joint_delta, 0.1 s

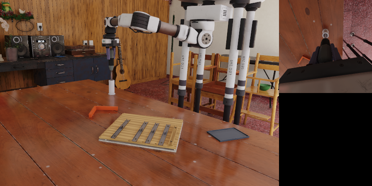R joints 31 104 93 84 -104 -90 -20, 403 -549 254, 0 1 -100, -100 8 0, 34. Torso joints 674. Base. Camera 1497 557 439, -76 -60 -27, -62 78 2

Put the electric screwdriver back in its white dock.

R500484514507515517496466
